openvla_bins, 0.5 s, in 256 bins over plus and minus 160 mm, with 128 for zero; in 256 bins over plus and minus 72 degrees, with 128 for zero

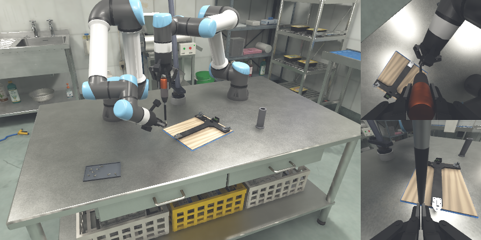R -86 19 1234, 52 22 83, 77 30 -56, 2. L -74 -163 1150, 0 88 47, -96 -13 23, 35. Camera 700, 0 -88 -48

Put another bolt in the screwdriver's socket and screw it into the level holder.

128 128 128 128 128 128 0 127 136 133 128 128 128 1
